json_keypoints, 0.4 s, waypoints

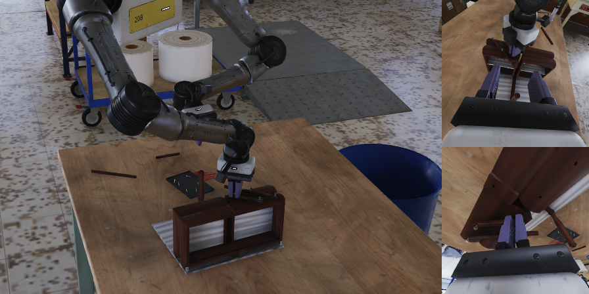R 459 -110 179, 1 0 -100, -94 -33 -1, 6. L 312 -30 273, 83 -43 -36, -46 -89 0, 54. Base. Camera 1321 -1507 1174, -49 74 -46, 83 56 2
{"right": {"points": [457.8, -110.4, 299.2, 471.0, -105.9, 179.3, 446.5, -114.5, 179.1]}, "left": {"points": [212.7, 21.7, 315.9, 295.1, -62.7, 272.6, 329.2, 3.1, 272.9]}, "base": [0.0, 0.0, 0.000]}

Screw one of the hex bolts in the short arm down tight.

{"right": {"points": [456.9, -109.6, 298.2, 466.0, -115.0, 178.2, 449.8, -103.2, 178.1]}, "left": {"points": [212.3, 22.1, 315.8, 294.8, -62.2, 272.5, 328.9, 3.5, 272.9]}}
